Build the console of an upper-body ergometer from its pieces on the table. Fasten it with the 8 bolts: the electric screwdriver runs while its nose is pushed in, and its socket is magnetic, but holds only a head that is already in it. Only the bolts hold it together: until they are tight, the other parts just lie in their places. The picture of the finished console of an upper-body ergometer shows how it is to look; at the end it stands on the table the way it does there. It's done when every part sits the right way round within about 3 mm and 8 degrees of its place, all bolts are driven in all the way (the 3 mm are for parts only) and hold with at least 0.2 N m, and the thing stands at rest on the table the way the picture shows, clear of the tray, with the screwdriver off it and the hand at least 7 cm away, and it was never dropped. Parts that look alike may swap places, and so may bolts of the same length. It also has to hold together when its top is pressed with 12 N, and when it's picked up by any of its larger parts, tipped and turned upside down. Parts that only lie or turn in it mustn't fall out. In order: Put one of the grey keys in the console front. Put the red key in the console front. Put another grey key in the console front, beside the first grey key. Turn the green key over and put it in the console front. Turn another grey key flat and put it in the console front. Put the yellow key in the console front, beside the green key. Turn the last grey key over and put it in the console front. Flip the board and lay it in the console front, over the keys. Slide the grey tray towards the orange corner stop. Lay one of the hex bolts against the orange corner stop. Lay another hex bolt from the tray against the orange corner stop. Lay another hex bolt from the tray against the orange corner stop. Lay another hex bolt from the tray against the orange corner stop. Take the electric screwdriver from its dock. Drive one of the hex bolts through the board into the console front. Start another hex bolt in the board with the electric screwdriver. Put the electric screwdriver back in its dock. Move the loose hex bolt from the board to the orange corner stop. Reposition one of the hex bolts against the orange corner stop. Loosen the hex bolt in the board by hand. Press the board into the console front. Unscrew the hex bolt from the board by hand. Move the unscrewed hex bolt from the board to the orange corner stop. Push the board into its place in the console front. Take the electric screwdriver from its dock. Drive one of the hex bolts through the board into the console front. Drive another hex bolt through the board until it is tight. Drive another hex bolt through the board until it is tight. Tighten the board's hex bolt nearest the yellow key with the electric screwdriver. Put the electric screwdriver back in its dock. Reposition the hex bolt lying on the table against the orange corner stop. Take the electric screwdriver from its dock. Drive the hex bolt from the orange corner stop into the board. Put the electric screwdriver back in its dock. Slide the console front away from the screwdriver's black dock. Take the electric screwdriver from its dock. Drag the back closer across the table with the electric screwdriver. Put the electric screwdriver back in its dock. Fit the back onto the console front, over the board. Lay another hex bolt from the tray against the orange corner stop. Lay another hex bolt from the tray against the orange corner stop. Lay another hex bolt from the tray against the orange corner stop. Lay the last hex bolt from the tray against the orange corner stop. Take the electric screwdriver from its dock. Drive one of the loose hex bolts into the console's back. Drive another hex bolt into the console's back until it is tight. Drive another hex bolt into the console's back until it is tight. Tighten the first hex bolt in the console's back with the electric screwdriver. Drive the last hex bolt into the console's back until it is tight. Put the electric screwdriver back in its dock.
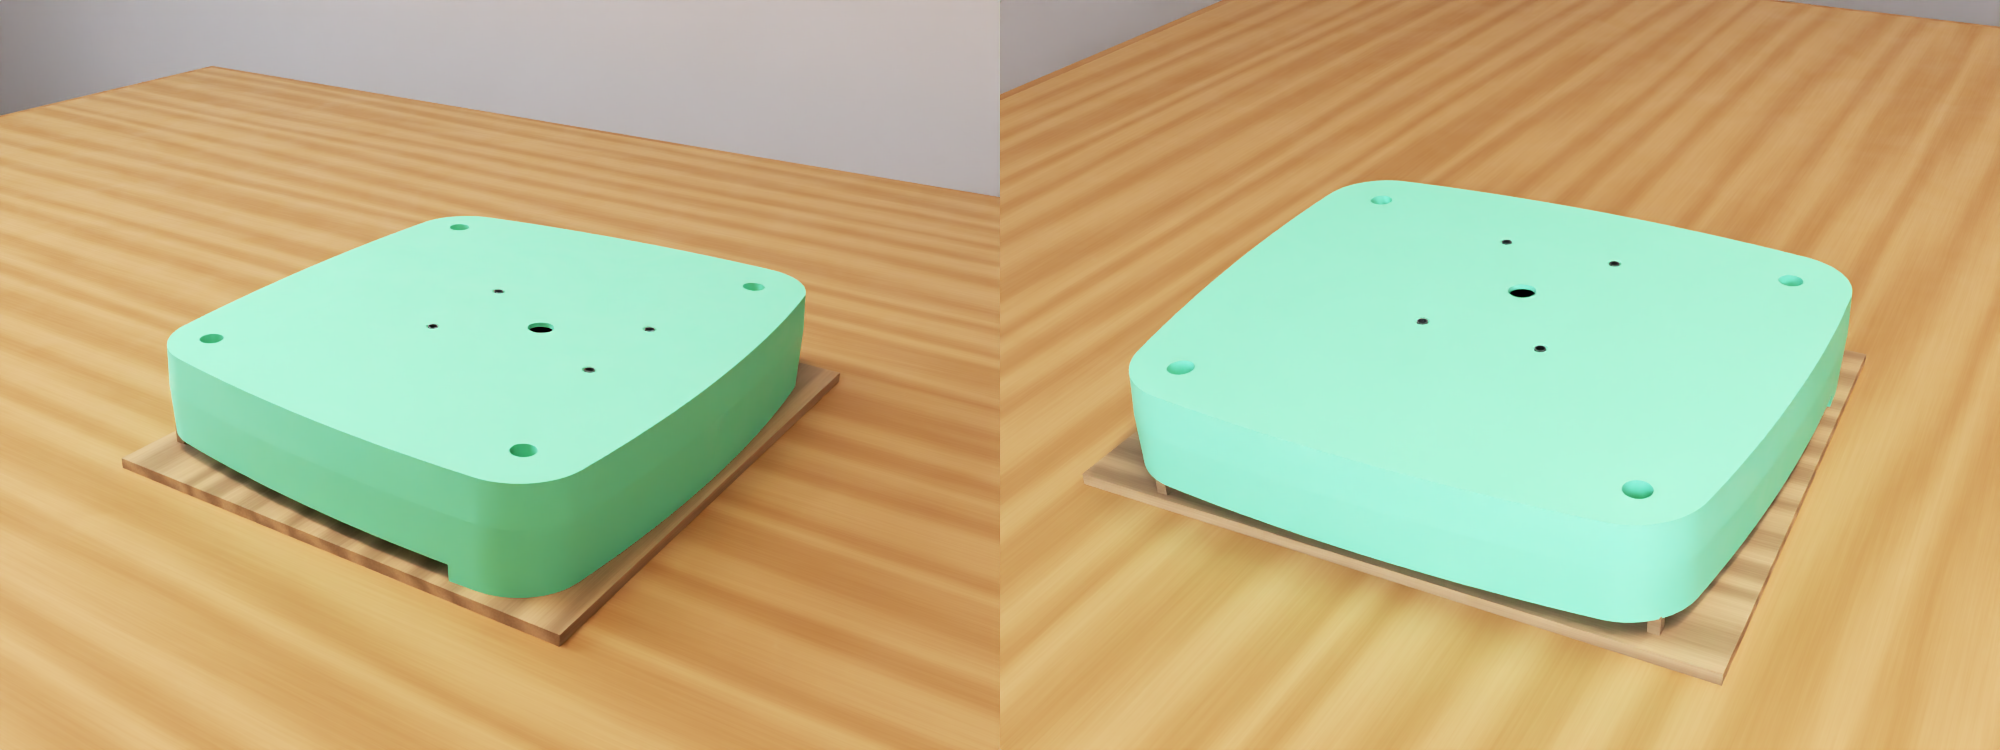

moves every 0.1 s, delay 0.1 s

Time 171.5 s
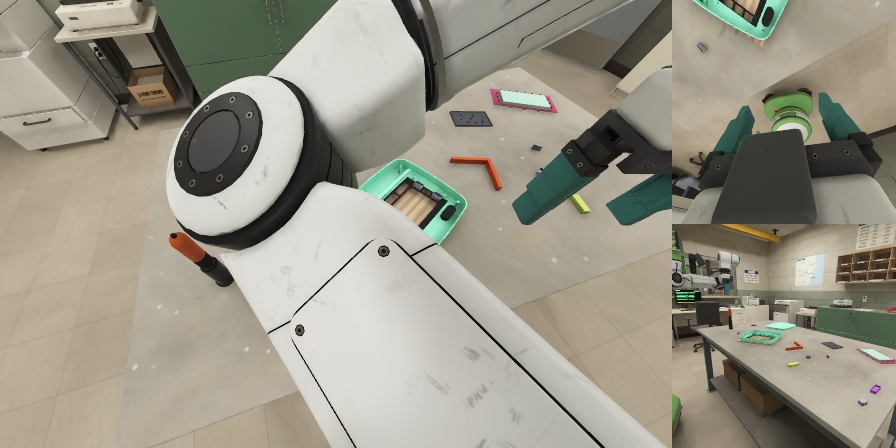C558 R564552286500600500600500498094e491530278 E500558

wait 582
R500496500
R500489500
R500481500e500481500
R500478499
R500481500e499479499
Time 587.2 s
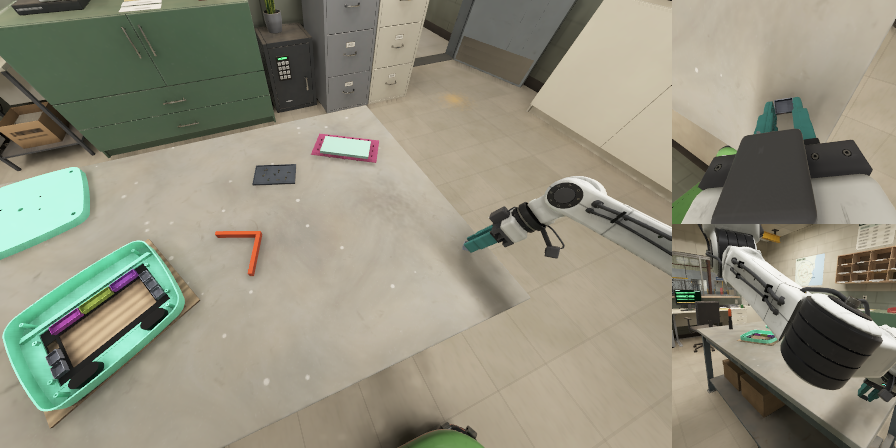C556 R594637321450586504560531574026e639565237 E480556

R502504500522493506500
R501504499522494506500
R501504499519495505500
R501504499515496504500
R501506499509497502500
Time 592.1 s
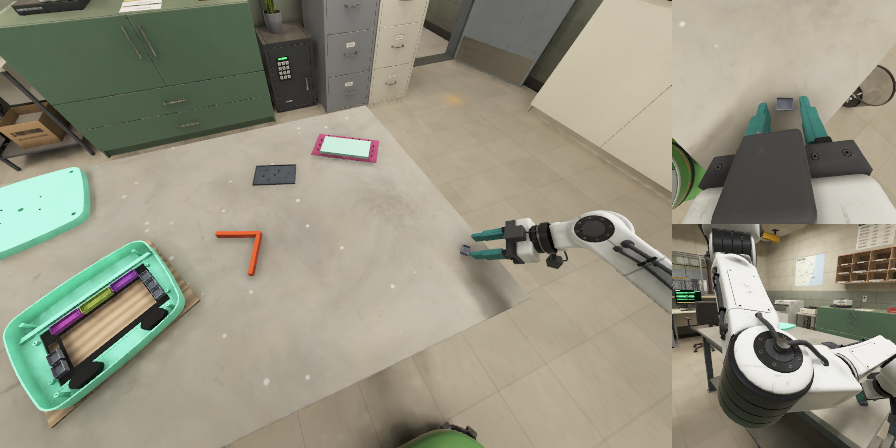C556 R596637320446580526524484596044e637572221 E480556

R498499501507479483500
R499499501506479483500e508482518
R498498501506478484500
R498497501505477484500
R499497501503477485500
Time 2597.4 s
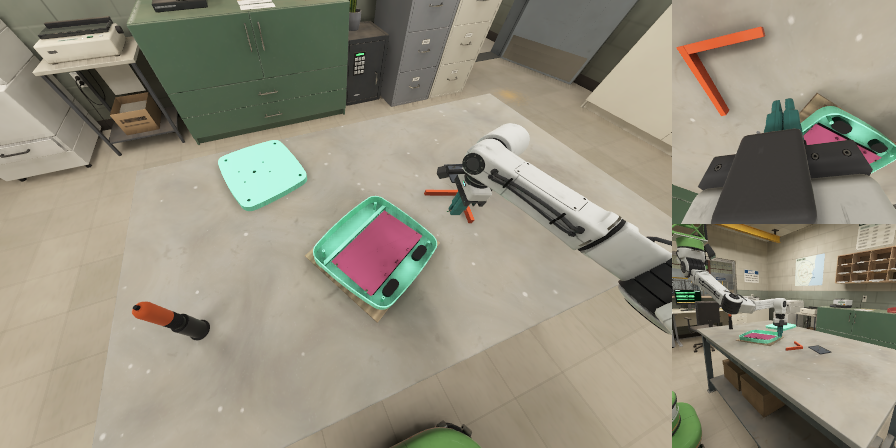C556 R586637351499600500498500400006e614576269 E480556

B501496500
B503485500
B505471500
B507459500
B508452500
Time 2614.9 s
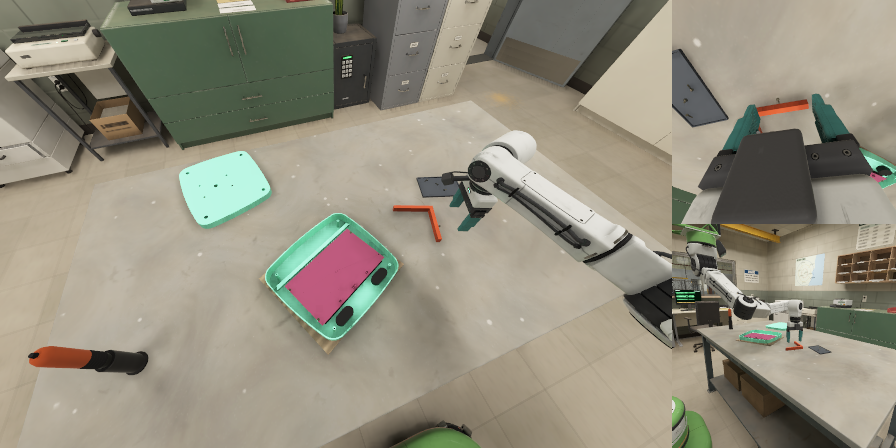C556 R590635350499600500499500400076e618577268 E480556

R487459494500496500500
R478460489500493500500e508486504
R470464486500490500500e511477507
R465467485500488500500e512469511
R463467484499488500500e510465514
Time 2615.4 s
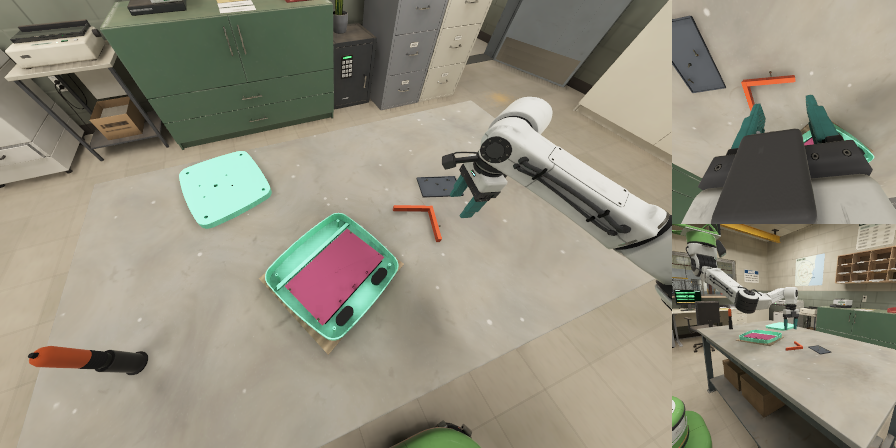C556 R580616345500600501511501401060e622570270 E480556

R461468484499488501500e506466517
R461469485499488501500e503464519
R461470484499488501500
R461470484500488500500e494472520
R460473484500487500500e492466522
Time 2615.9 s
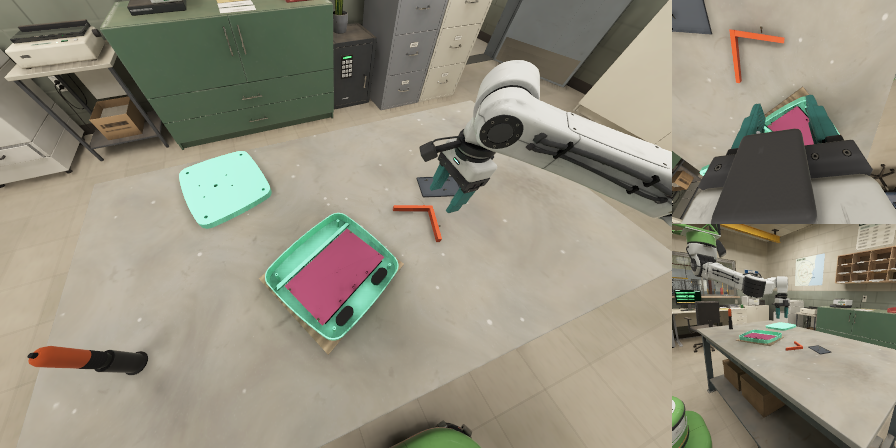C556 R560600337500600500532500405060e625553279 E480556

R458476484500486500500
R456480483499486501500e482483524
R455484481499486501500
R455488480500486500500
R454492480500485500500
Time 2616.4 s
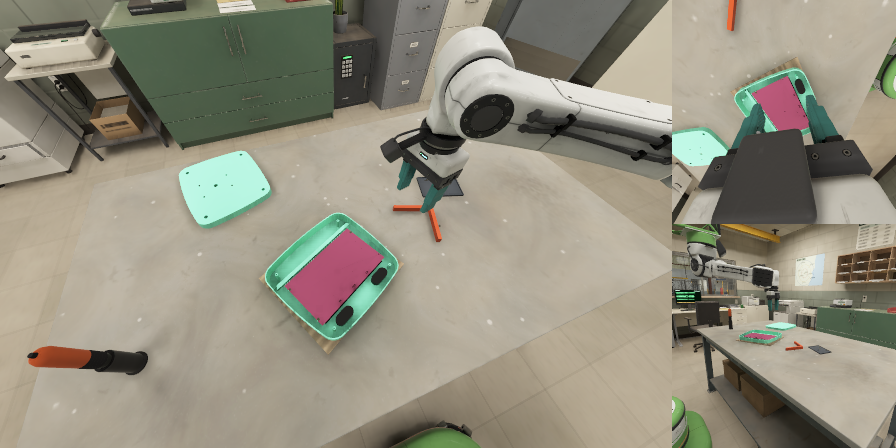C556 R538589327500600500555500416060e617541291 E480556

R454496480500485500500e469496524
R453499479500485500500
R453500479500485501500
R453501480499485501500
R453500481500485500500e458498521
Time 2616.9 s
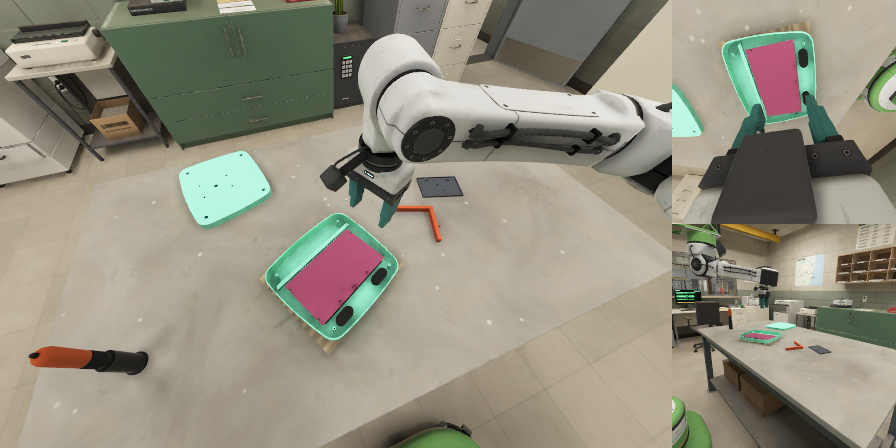C556 R511588316500600500577500436060e596541306 E480556

R451501482500485500500
R452500482500485501500
R453499482500485501500e454497514
R454498481500485500500
R453498481500485500500
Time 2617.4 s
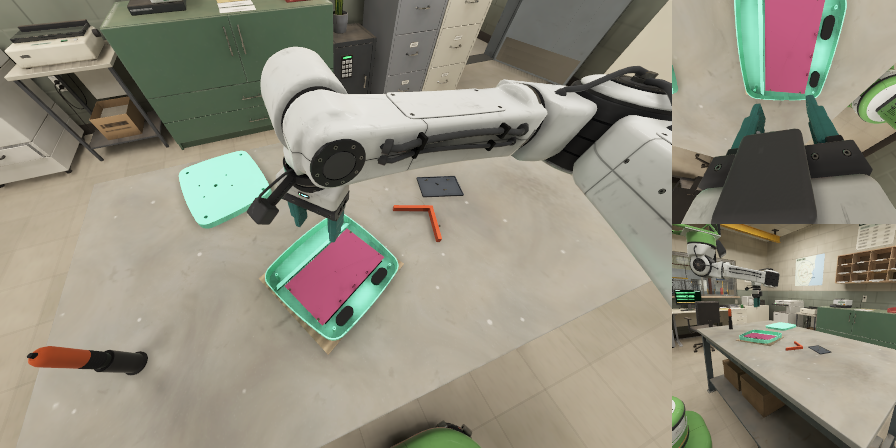C556 R486588306500600500591500459060e571538314 E480556

R452499481500485501500
R452501480500485501500e450497503
R453502479500485500500
R454500480500485500500
R453500480500486501500
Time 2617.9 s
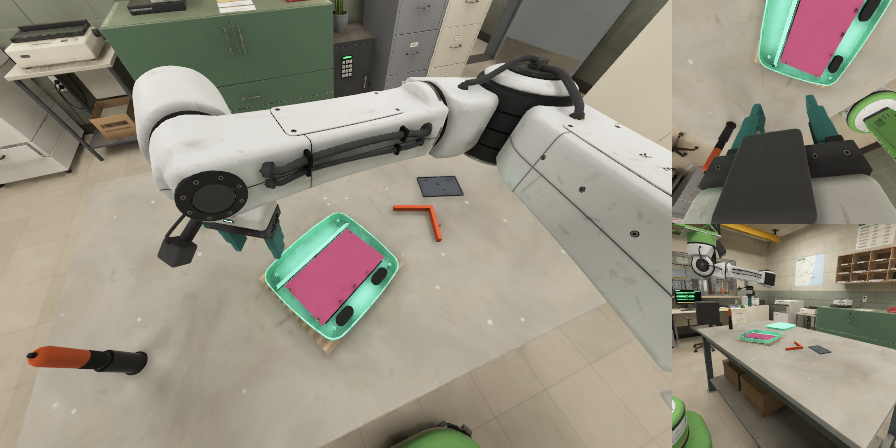C556 R461588296500600499599500486060e545537315 E480556

R452500481500486501500e451496492
R452501481500485500500
R452500482500485500500
R452499482500485501500e453495483
R453499482501485501500
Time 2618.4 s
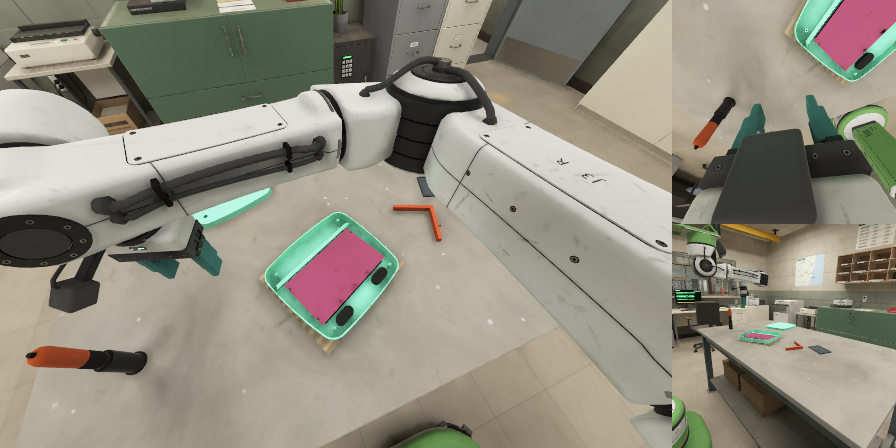C556 R436587286500600499599500512060e519535309 E480556

R455499481501485501500
R457499481500486501500
R465497485500489501500e467494480
R475498488500492500500
R486499494500495500500
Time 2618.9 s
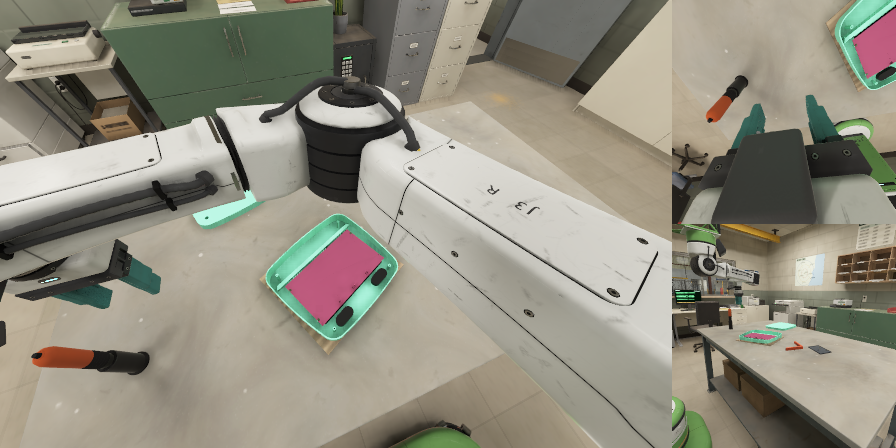C556 R418589278500600499595500533060e502535299 E480556

hold
R500500500
hold
R500500500
B500501500
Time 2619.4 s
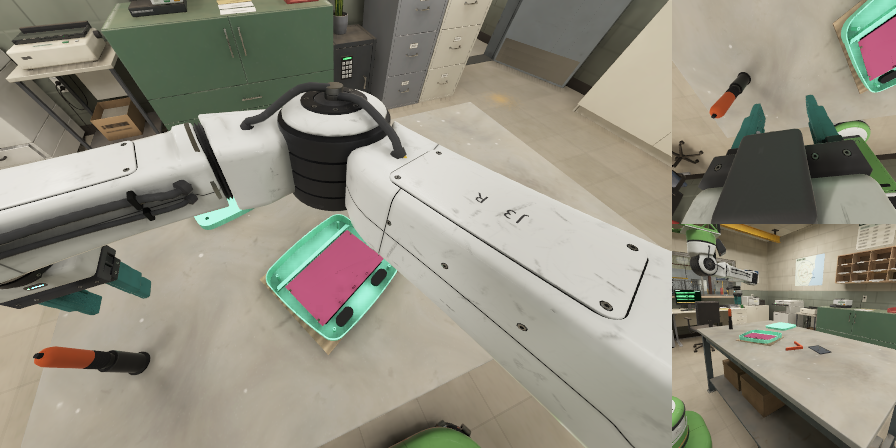C556 R417590275500600499594500535060e501536295 E480556

B499506500
B497516500
B495526499
B494534499
B493539500
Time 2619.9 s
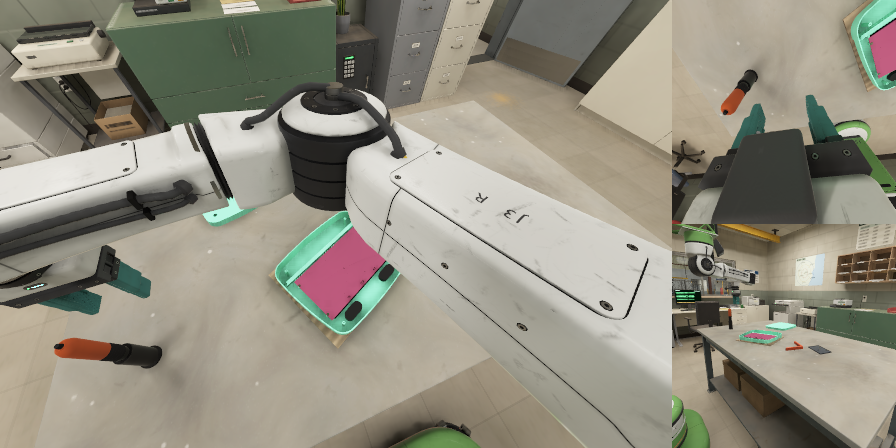C556 R412592275500600499594500535060e496537295 E480556

B492542500
B492543499
B493541499
B494536500
B495528500
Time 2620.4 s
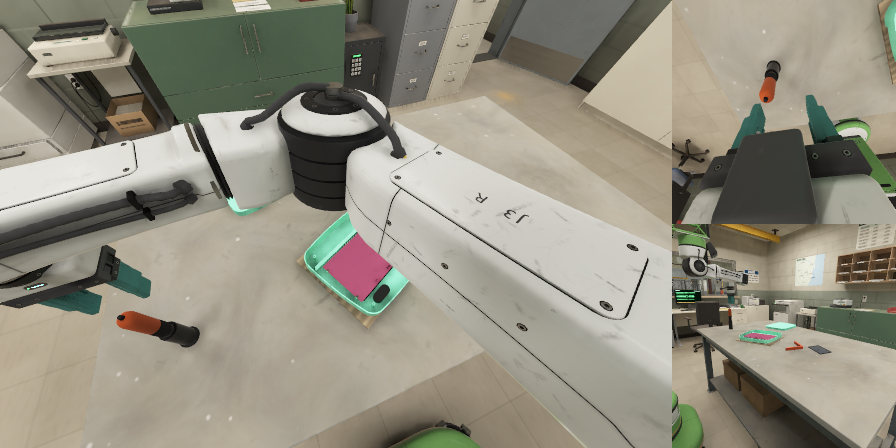C556 R414592273500600499593500535060e498537294 E480556

B497518500
hold
hold
hold
hold
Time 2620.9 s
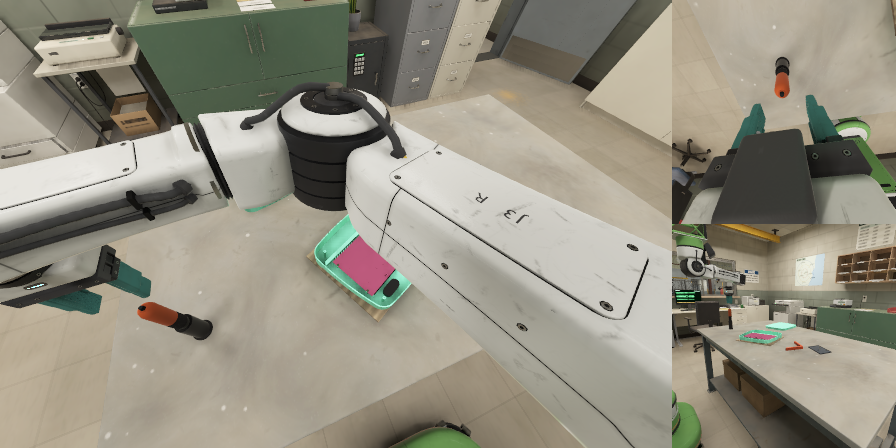C556 R416592274500600499594500535060e500537294 E480556

hold
hold
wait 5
R500501499
R499507498
R499512497
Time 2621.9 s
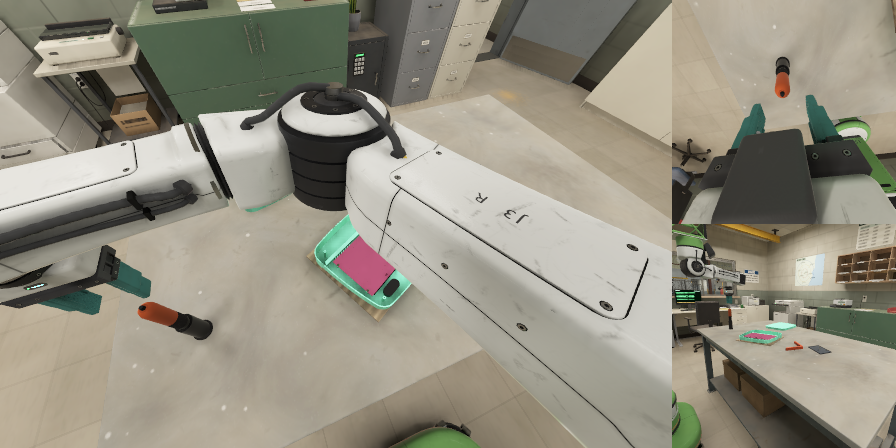C556 R416592274500600499594500535060e500538294 E480556

R499513499
R500510500
hold
hold
hold
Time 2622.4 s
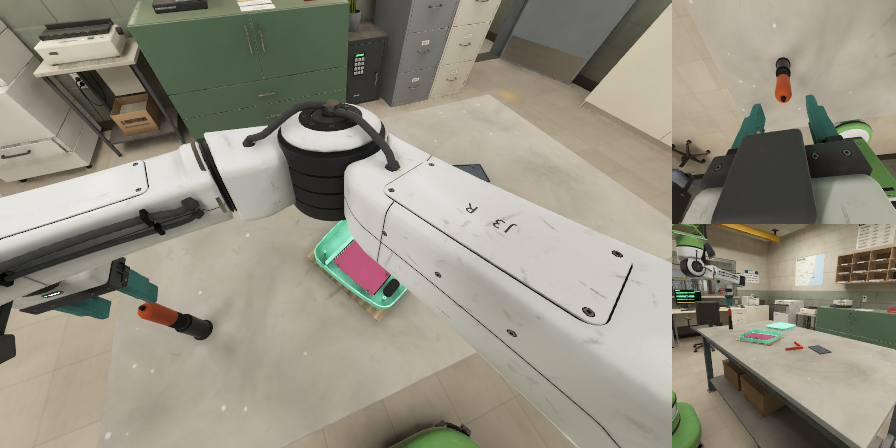C556 R416597274500600499594500535060e500541293 E480556

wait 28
R500500499500500500486
R500506499
R500515499
R500522499501499500500
R500525499
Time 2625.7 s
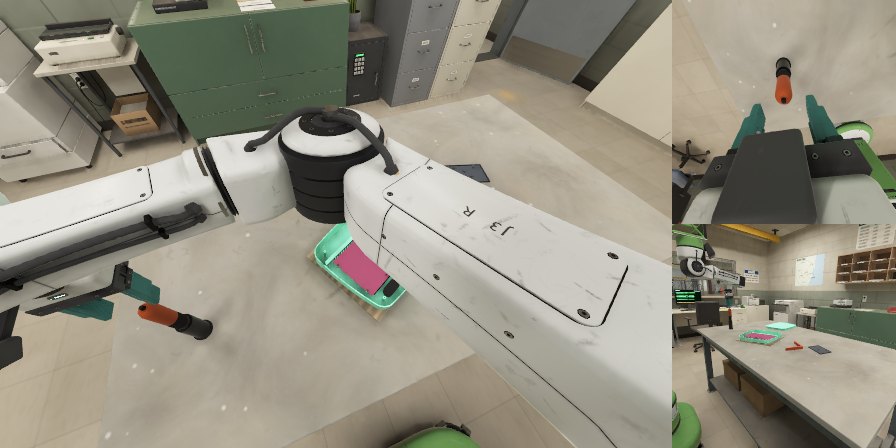C556 R416601273500600499594500535057e500544293 E480556

R500525499501500500500e499510497
R500523499
R501521499
R500521500
R500520500
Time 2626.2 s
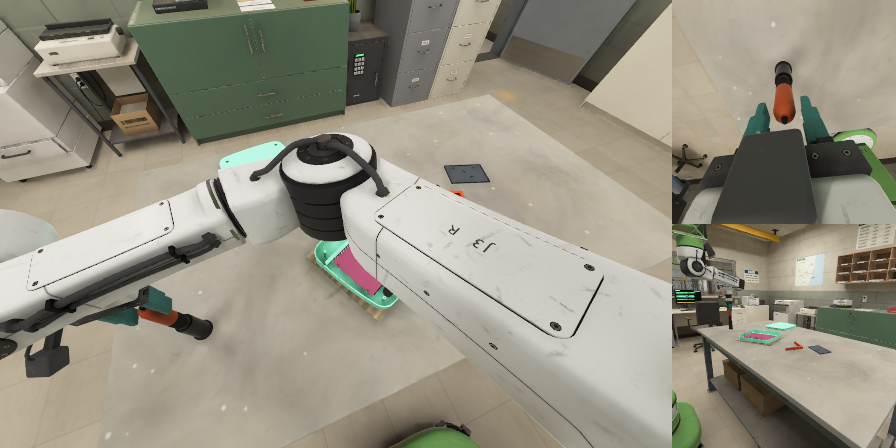C555 R414612278500600500594500535046e498548295 E480556

R500518500
R500511501
R500505500
hold
hold
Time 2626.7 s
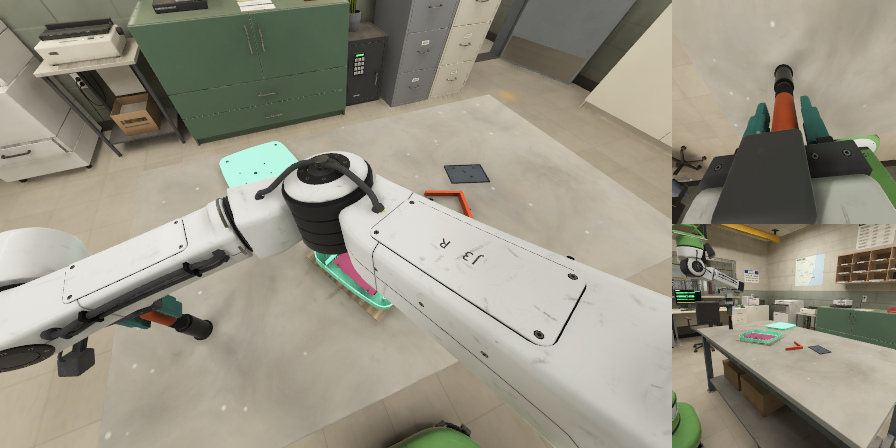C556 R416620273500600500593500536046e500553290 E480556

hold
R501499500500500500460
R501499500500500500460
R500499500500500500460
R500500500500500500460
R500500500500500500465
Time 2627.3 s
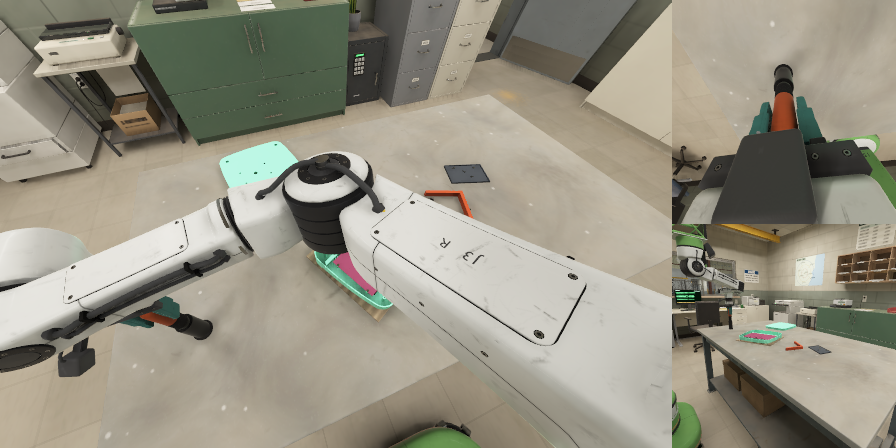C556 R416620273500600500593500536031e500553290 E480556

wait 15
R500497500
R500491500
R500483500499500500500e500489504
R500477499
R500474499
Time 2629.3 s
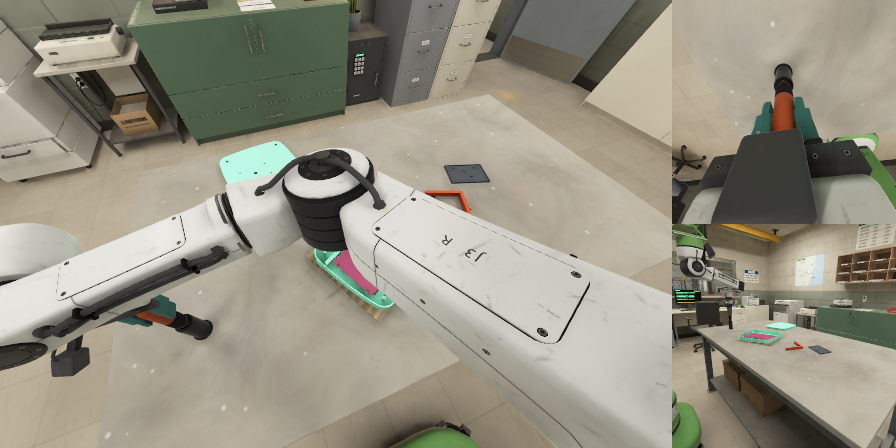C555 R414614278500600500594500535030e498548295 E480556

R500469499
R500466500
R500463501e500479504
R504465502500501501500
R511470505500504502500
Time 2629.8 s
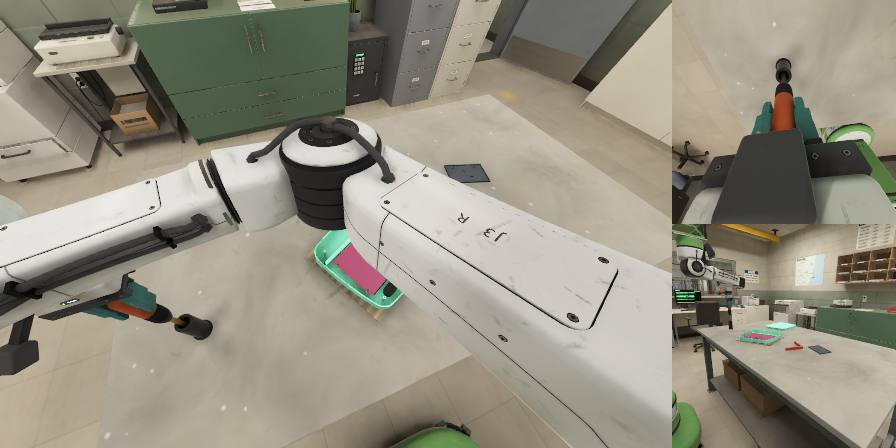C555 R414597278500600499594500535030e499539298 E480556

R521482508498507505500
R532494512498511508500e545507526
R542505515497514509500
R545509515497515509500
R544510515496516510500e563524518
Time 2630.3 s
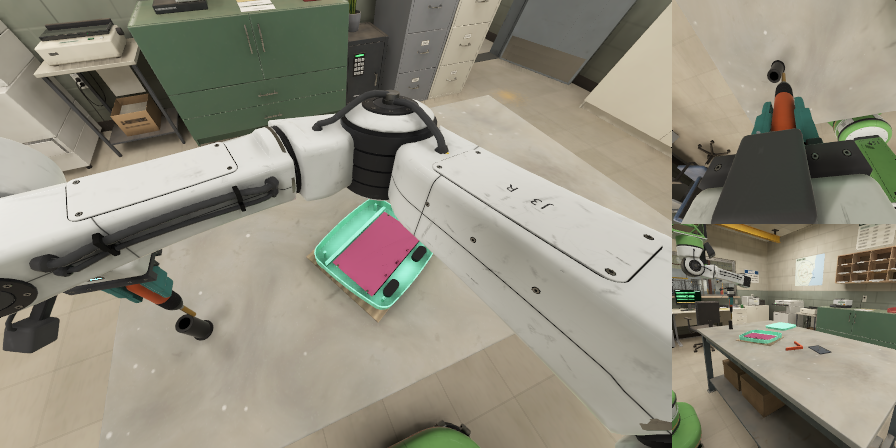C556 R431596279488599498598513518030e524547306 E480556

R543508515496516510500
R544508516496515510500
R544508516496514509500e566526500
R545507517495514509500
R544507518494515510500e567527488
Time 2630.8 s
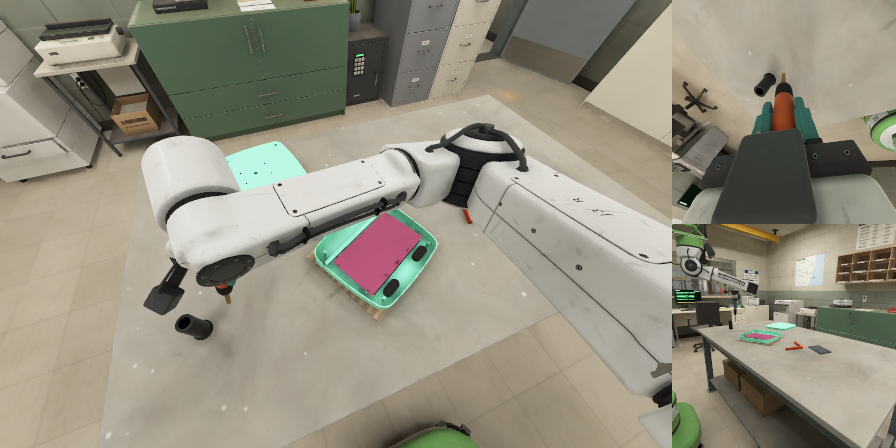C555 R452598292469595497595530489030e557558311 E480556

R544508519494515510500
R543509519494514509500
R543508519493514509500e562525468
R544509518492513510500
R544508518492513510500e556521458
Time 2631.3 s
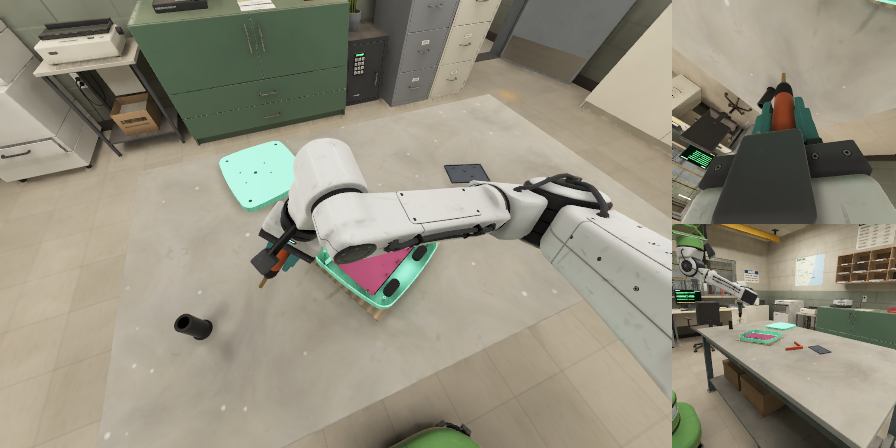C556 R473603297452588497582543461030e588573292 E480556

R544507517491513510500
R545507516491513509500
R545507516491512509500e541511453
R545507515490512509500
R547507514489512510500
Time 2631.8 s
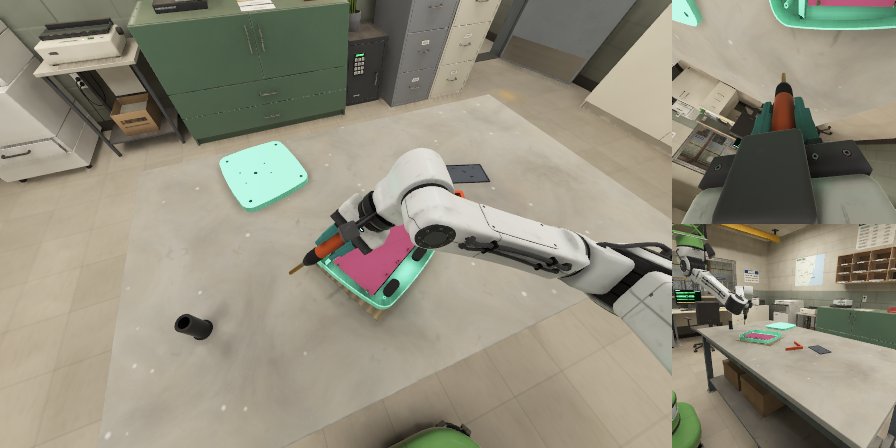C556 R500609306436577496562548438030e614582269 E480556

R547508512489511510500e528505455
R547508512489511510500
R546507512488510509500
R545506512488510509500
R544506513488510510500
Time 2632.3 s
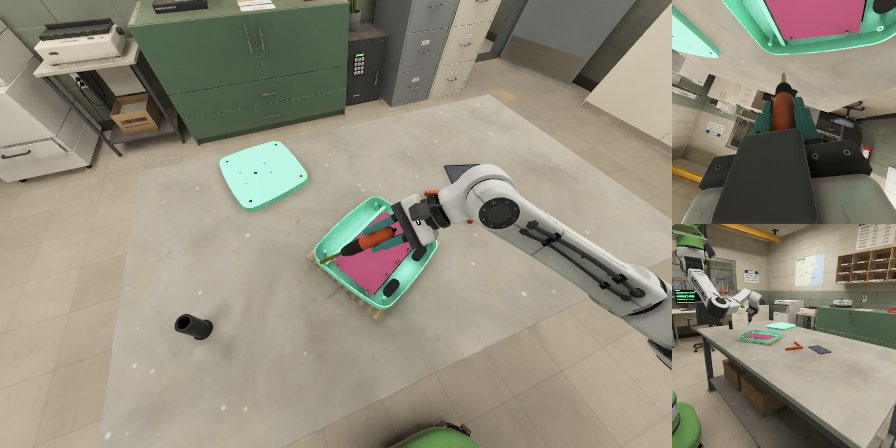C556 R524613313423564495540542418030e625584248 E480556

R545507514487509510500
R546507514487508510500
R547506515487508509500
R547505515486508509500
R547507515486507510500e502497502
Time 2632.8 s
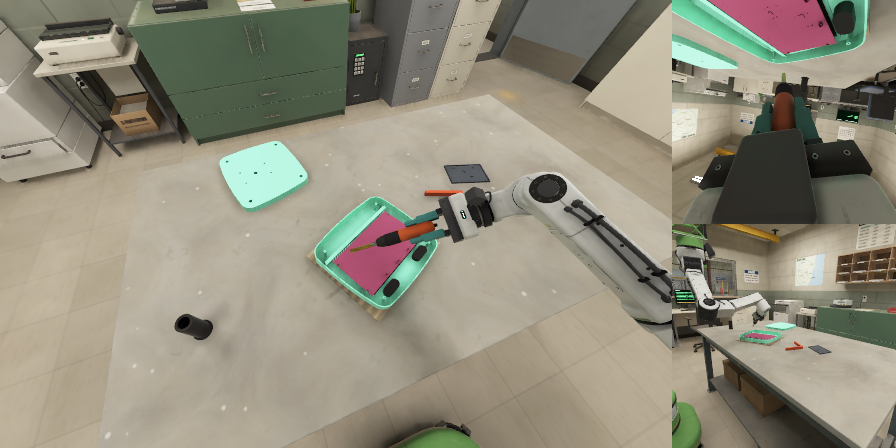C556 R548617320412548495519526405030e627585241 E480556

R545508515486507510500
R544507516486507509500
R540505515487506508500
R531504512491505507500
R520503507494503505500
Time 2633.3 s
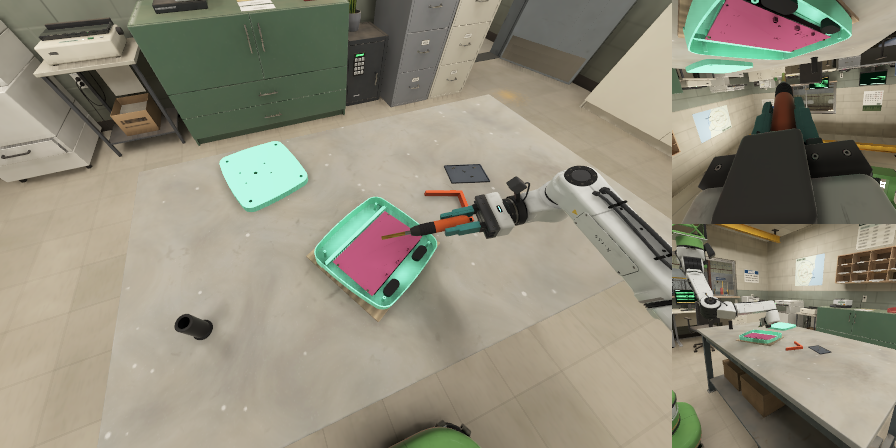C556 R569620327406533496506506400030e627583245 E480556

R509501503
hold
hold
hold
hold
B500498500
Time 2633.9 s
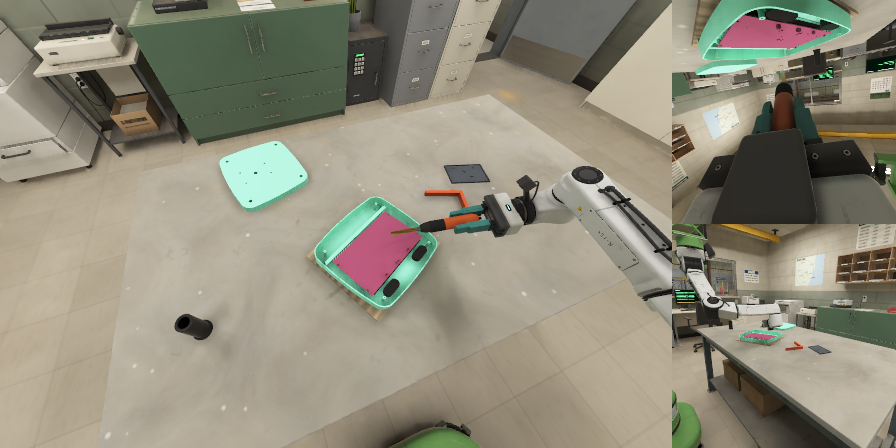C556 R574621329404529497503501400030e626583248 E480556

B501493500
B501485500
R500499500500500501500 B502478500
B502471500
B503465501
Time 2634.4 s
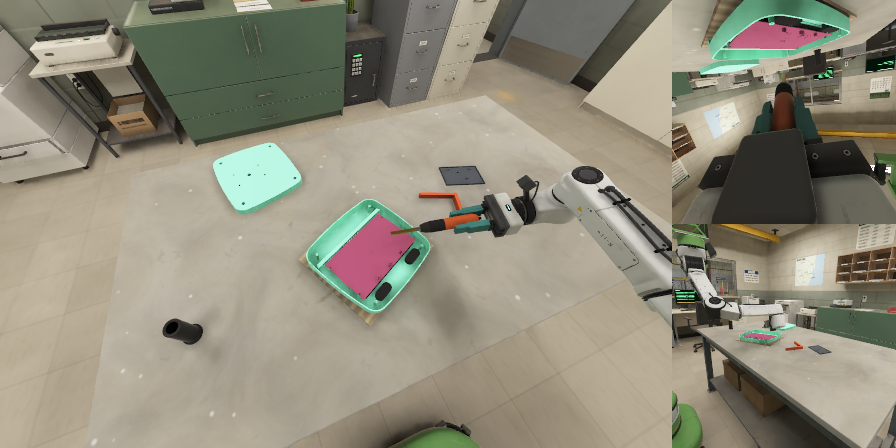C556 R577619332404529497504501400030e628582250 E480556

R501499500 B504459501
B504453500
B504449500
B504446501
B505443501
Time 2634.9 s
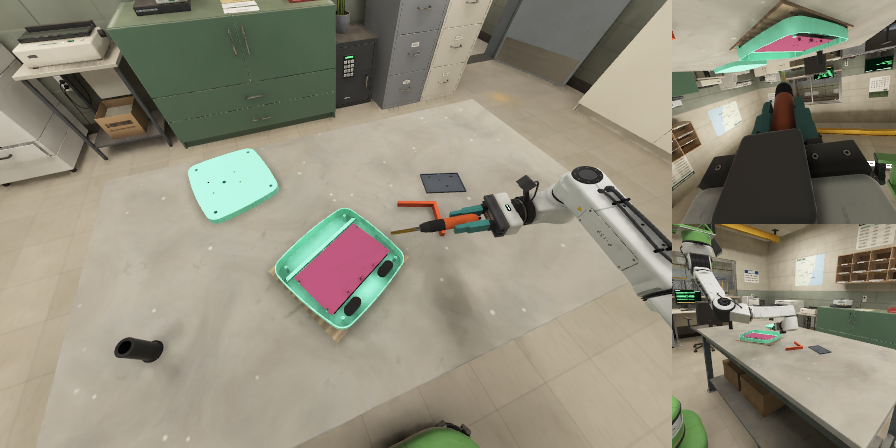C556 R579623339404529497504501400030e631585257 E480556

B505441500
B505440500
B505441501
B505443501
B504445500
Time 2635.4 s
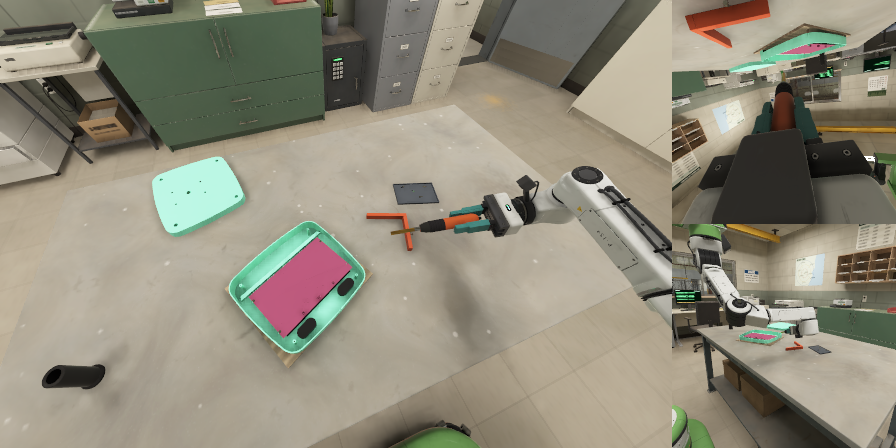C556 R579620333404529497503501400030e631582251 E480556

B504448500
B504452500
B504457500
B503463501
B502470501
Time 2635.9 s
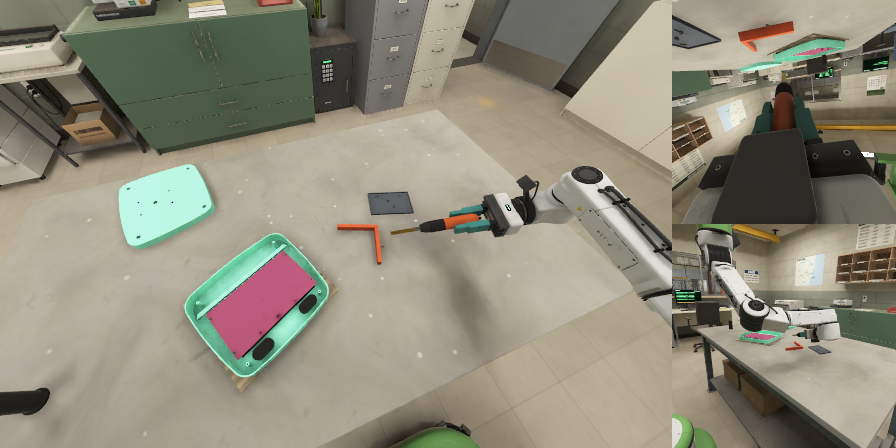C555 R576619332404529497503501400030e628581251 E480556

B502477500
B501483500
B501491500
hold
hold
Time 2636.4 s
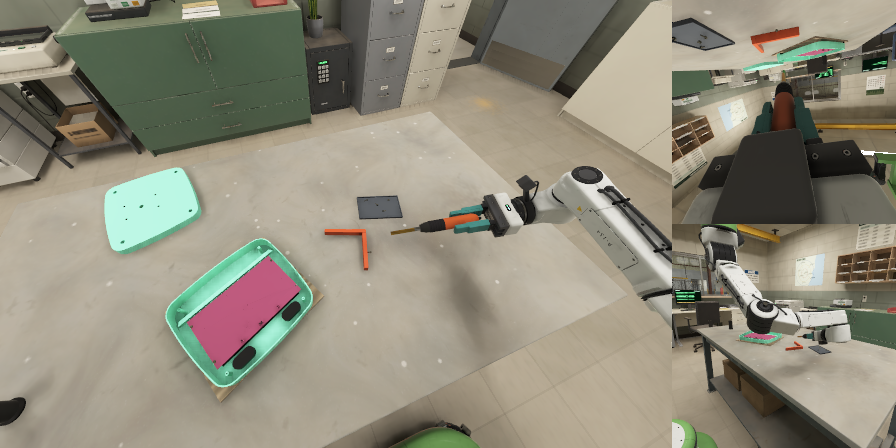C556 R573621331404529497503501400030e625583249 E480556

hold
hold
hold
hold
hold
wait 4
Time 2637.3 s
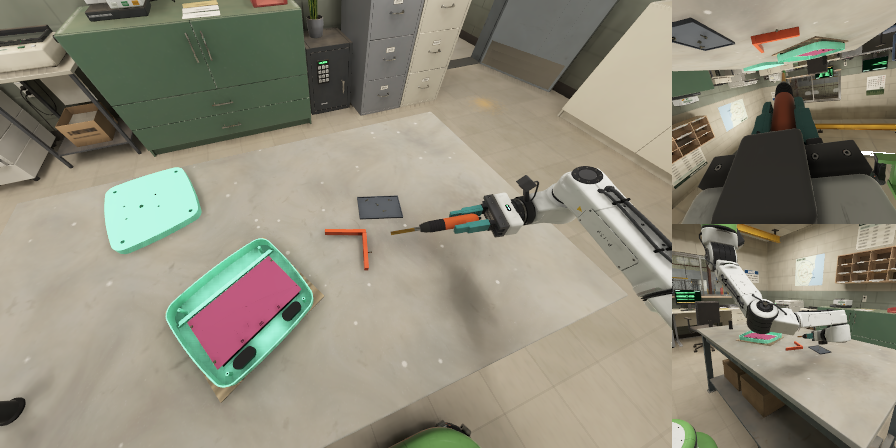C556 R574621331404529497503501400030e625583249 E480556

R501504499
R502513499
R503524499
R504533499500501500500
R503535499
R500531499
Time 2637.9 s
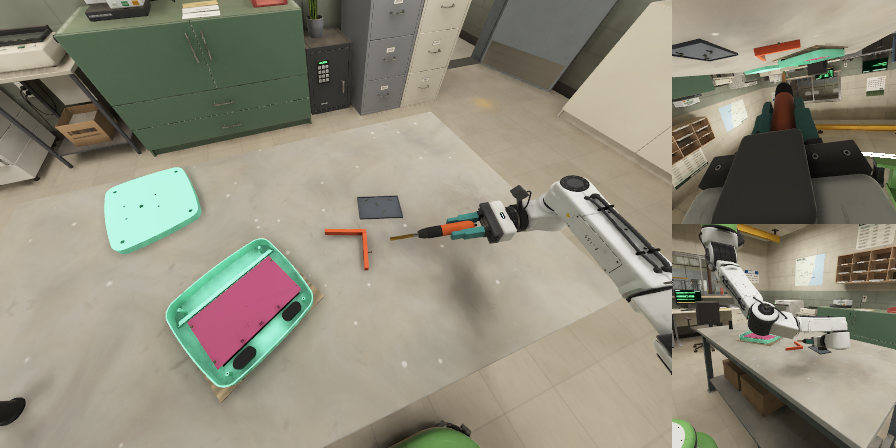C556 R575630331404529498503501400030e622586251 E480556

R497525500
R495520500
R494516500e494503507
R493514499
R496509499
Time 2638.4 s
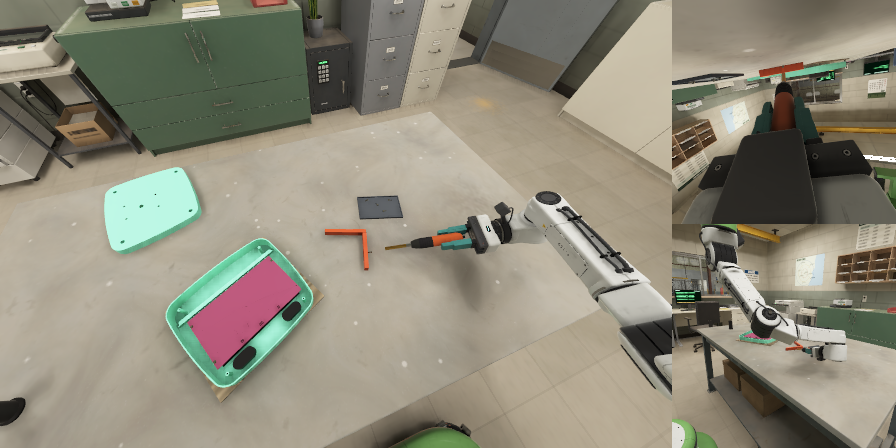C556 R573644331404529498502501400030e617590255 E480556

R498504499
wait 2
R499499500
hold
R500499500
hold
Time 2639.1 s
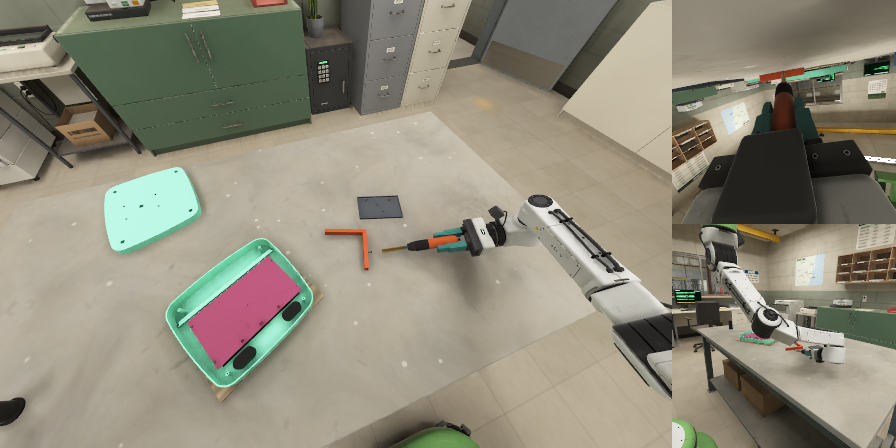C556 R572646331404529498502501400030e616591256 E480556

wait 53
R499499500501499501500
R495499500506498501500
R491500500511497501500
R489501499515496501500
R489501499516495502500
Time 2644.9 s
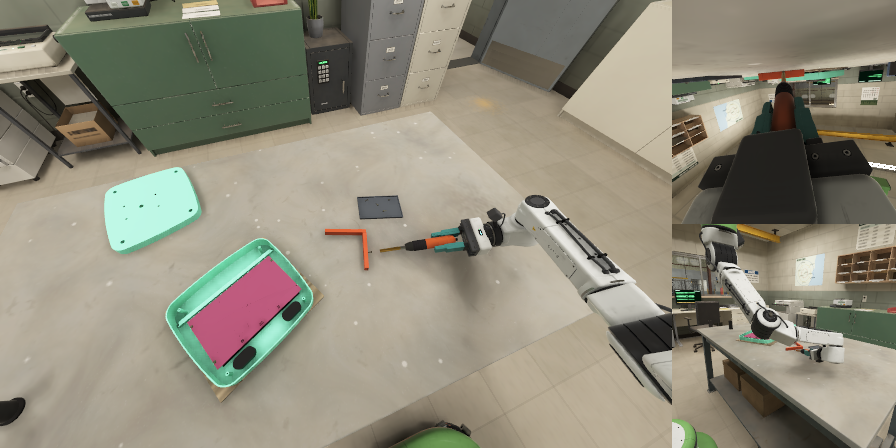C556 R569647331404529498506515401030e614593255 E480556

R490500499514496502500
R492500499510497501500
R496499500506499500500
hold
R500499500500500501500
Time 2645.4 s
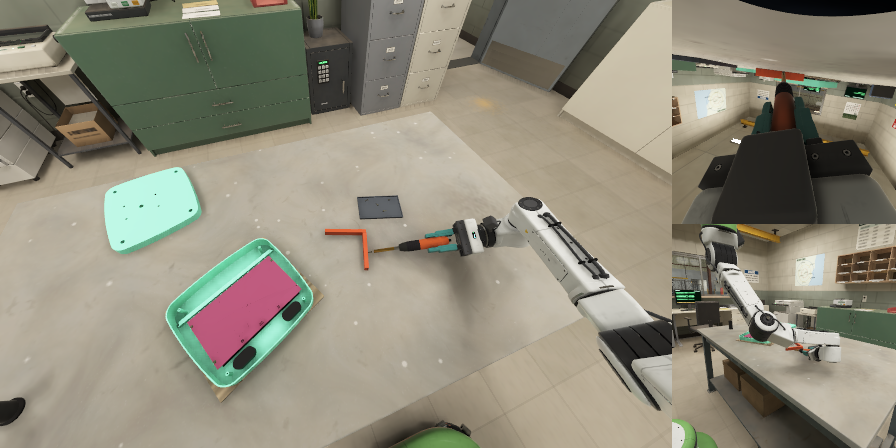C556 R566647330404529499510530405030e613595253 E480556

hold
hold
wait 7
R501500499
R501501499
R500502499
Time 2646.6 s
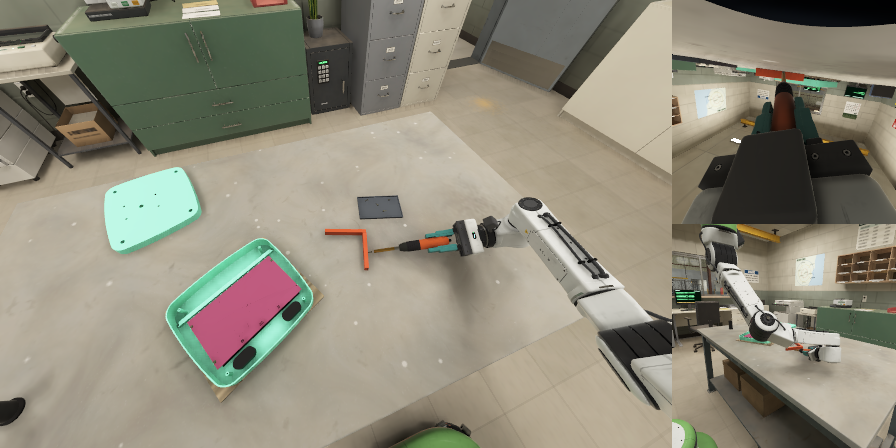C556 R566648330404528498510530405030e612595254 E480556

R500502500
R500502500
R500502500
R500499500
hold
